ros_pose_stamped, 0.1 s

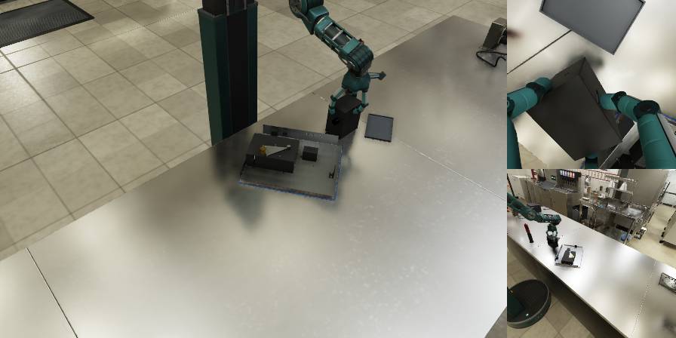R 517 32 108, 1 0 -100, 49 -87 1, 83, tips 0 -62 152, 17 10 152, -58 34 152. Base. Camera 1154 -1002 932, -54 48 -69, 67 74 0
pose: {position: {x: 0.5174, y: 0.0316, z: 0.1080}, orientation: {x: 0.968, y: 0.252, z: 0.004, w: 0.003}}
gripper: {position: 0.0826}
thumb: {thumb_x: 0.0000, thumb_y: -0.0621, thumb_z: 0.1520}
index: {index_x: 0.0169, index_y: 0.0098, index_z: 0.1518}
middle: {middle_x: -0.0581, middle_y: 0.0335, middle_z: 0.1519}
base: {forward: 0.0000, left: 0.0000, turn_left: 0.000}

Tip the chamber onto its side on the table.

pose: {position: {x: 0.5174, y: 0.0317, z: 0.1089}, orientation: {x: 0.968, y: 0.252, z: 0.003, w: 0.003}}
gripper: {position: 0.0679}
thumb: {thumb_x: 0.0000, thumb_y: -0.0329, thumb_z: 0.1490}
index: {index_x: -0.0141, index_y: 0.0018, index_z: 0.1348}
middle: {middle_x: -0.0131, middle_y: 0.0175, middle_z: 0.1449}
